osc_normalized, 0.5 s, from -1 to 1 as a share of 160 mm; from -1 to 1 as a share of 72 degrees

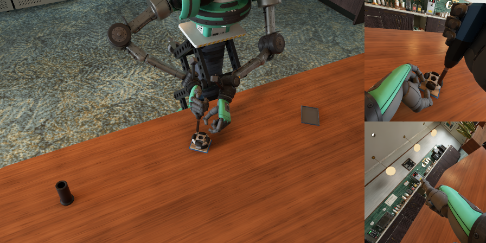R 483 -285 984, 91 41 5, 41 -91 9, 0, tips 65 95 80, 22 43 75, 5 42 75, -11 39 72, -29 50 76. L 431 -273 812, -5 -71 -71, -100 6 1, 12, tips 17 -28 106, 17 -67 108, 7 -44 74, -10 -40 66, -22 -39 60. Base. Camera 1253 -804 1810, -63 32 -70, 44 90 2

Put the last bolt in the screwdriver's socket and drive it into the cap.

[-0.010, 0.010, 0.024, 0.000, 0.000, 0.000, 1.00, 0.000, 0.000, 0.000, 0.000, 0.000, 0.000, 0.000, 0.000, 0.000, 0.000, 0.000, 0.000, 0.000, 0.000, 0.000, 0.000, 0.000, 0.000, 0.000, 0.000, 0.000, 0.74, 0.000, 0.000, 0.000, 0.000, 0.000, 0.000, 0.000, 0.000, 0.000, 0.000, 0.000, 0.000, 0.000, 0.000, 0.000, 0.000, 0.000, 0.000]
